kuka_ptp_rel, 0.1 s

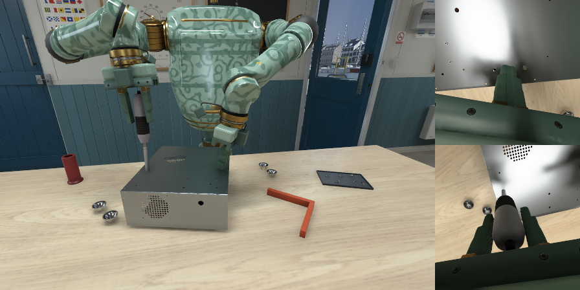R joints 78 51 -72 107 -136 114 28, 463 -241 253, 2 7 -100, 20 98 7, 39. L joints 92 -1 -121 62 133 -65 133, 488 -40 119, -11 -19 -98, -87 49 0, 0. Torso joints 370. Base. Camera 981 -118 364, -93 12 -35, 14 99 -1

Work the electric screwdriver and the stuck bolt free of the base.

R: GRIP(37.9)
L: GRIP(0.2)
